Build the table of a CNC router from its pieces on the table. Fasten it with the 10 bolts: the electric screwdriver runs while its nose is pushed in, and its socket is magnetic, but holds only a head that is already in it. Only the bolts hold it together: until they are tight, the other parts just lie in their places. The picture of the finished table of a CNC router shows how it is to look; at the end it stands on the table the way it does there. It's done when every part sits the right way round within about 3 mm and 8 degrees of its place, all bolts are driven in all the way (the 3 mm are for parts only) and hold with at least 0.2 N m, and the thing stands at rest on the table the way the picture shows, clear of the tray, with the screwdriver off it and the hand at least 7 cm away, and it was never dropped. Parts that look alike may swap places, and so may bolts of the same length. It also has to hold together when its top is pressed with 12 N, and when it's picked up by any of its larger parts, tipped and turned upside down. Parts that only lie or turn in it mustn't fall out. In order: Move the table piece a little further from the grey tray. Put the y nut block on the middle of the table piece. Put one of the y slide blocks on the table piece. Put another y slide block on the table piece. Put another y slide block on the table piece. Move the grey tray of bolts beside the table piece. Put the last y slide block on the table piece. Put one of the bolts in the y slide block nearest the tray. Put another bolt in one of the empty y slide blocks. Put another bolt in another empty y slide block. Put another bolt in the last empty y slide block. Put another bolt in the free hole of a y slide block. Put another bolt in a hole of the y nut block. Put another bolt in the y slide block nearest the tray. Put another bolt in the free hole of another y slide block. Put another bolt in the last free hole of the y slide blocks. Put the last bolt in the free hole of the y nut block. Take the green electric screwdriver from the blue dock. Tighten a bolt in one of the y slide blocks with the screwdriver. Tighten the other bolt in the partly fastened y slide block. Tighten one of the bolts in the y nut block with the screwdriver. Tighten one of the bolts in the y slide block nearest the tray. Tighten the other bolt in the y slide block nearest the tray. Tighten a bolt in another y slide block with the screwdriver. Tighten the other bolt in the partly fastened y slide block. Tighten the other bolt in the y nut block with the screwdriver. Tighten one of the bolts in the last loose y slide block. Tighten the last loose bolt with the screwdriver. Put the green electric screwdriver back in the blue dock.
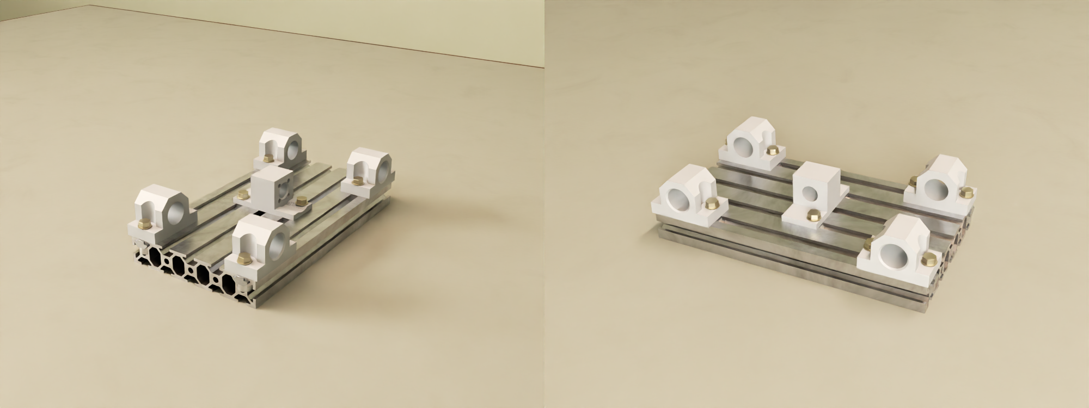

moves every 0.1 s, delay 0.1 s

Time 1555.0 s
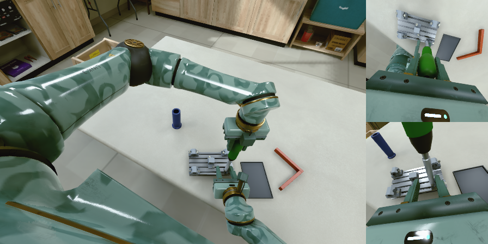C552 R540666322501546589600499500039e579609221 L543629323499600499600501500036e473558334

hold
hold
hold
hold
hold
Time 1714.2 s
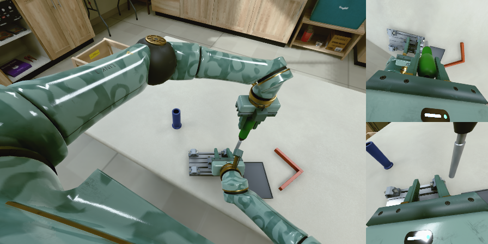C552 R540667342501546589600499500039e570605238 L555626342500600501600500500035e485554330

hold
hold
hold
hold
hold
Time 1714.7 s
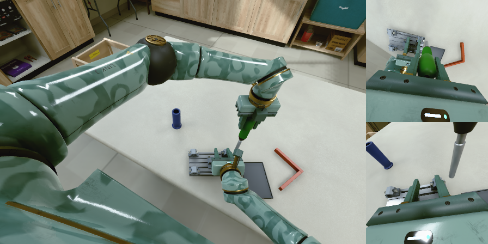C552 R540667342501546589600499500039e570605238 L555626342500600501600500500035e485554330

hold
hold
hold
hold
hold
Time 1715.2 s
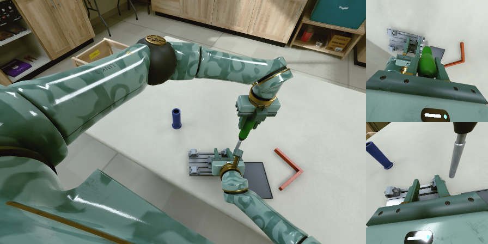C552 R540667342501546589600499500039e570605238 L555626342500600501600500500035e485554330

hold
hold
hold
hold
hold
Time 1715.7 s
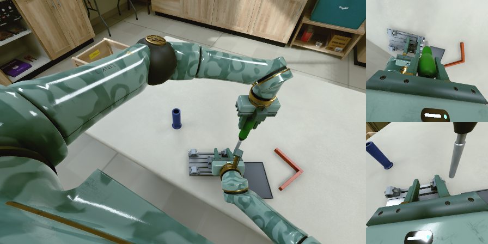C552 R540667342501546589600499500039e570605238 L555626342500600501600500500035e485554330

hold
hold
hold
hold
hold
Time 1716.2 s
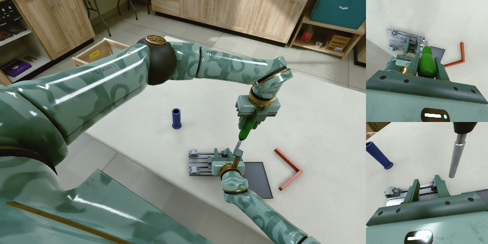C552 R540667342501546589600499500039e570605238 L555626342500600501600500500035e485554330

hold
hold
hold
hold
hold
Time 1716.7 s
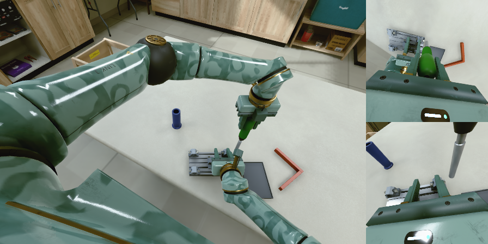C552 R540667342501546589600499500039e570605238 L555626342500600501600500500035e485554330

hold
hold
hold
hold
hold
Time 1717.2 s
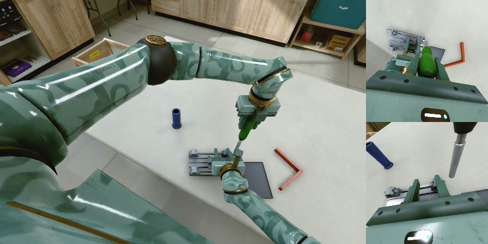C552 R540667342501546589600499500039e570605238 L555626342500600501600500500035e485554330

hold
hold
hold
hold
hold
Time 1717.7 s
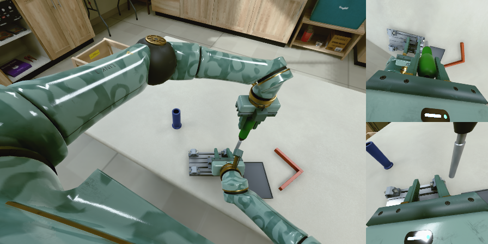C552 R540667342501546589600499500039e570605238 L555626342500600501600500500035e485554330

L496500499
L492501499
L490502498
L491503498
L495505498
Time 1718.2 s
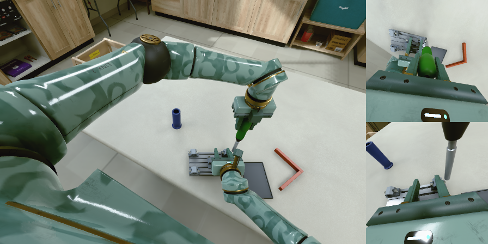C552 R540667342501546589600499500039e570605238 L552627342500600501600500500035e481554332

L497506499
L499504499
hold
hold
hold
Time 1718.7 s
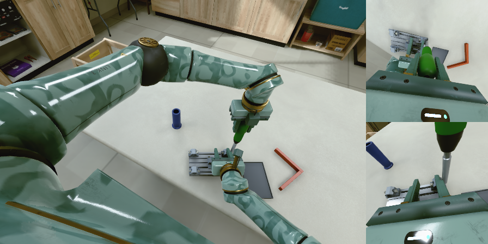C552 R540667342501546589600499500039e570605238 L551629341500600501600500500035e481556332

hold
hold
hold
hold
hold
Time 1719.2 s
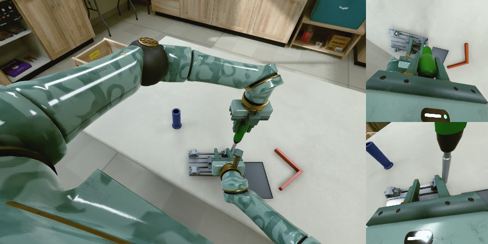C552 R540667342501546589600499500039e570605238 L551629341500600501600500500035e481556332

hold
hold
hold
hold
hold
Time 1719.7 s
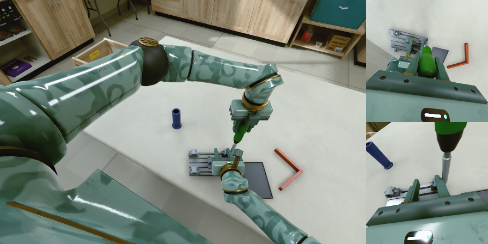C552 R540667342501546589600499500039e570605238 L551629341500600501600500500035e481556332

hold
hold
hold
hold
hold
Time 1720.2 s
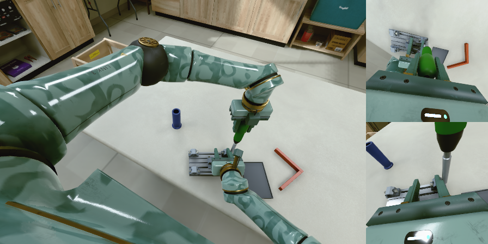C552 R540667342501546589600499500039e570605238 L551629341500600501600500500035e481556332

hold
hold
L499499501
L499500501
L499501501
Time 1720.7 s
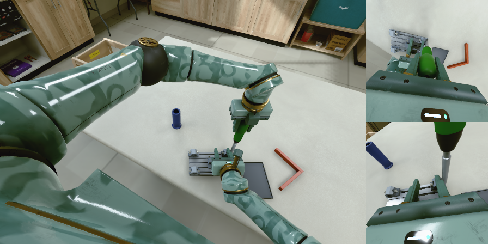C552 R540667342501546589600499500039e570605238 L551629342500600501600500500035e481556332

hold
L499500500
hold
L499501500
hold
L500501500
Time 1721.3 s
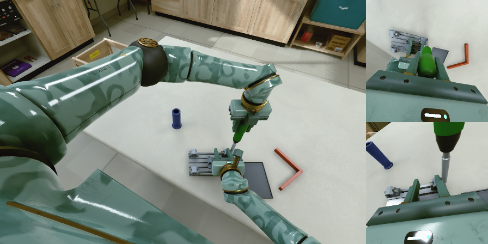C552 R540667342501546589600499500039e570605238 L551630342500600501600500500035e481556332

L500500501
L500500502
hold
hold
hold
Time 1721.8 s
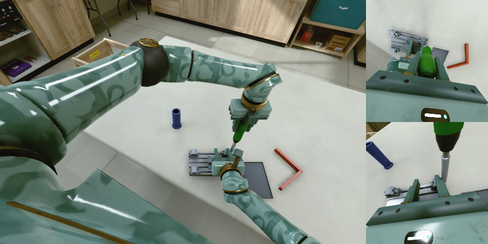C552 R540667342501546589600499500039e570605238 L551630343500600500600500500035e481556332

L500501500
L500502501
hold
L499503501
hold
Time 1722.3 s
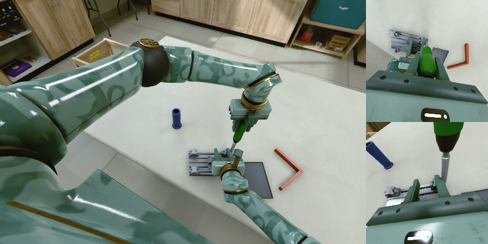C552 R540667342501546589600499500039e570605238 L551630343500600500600500500035e481556332

L500503501
hold
hold
hold
L500500500
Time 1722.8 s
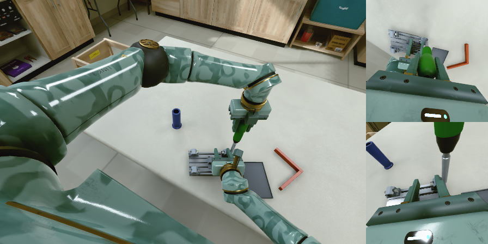C552 R540667342501546589600499500039e570605238 L551630343500600500600500500035e481557332

hold
hold
hold
hold
hold
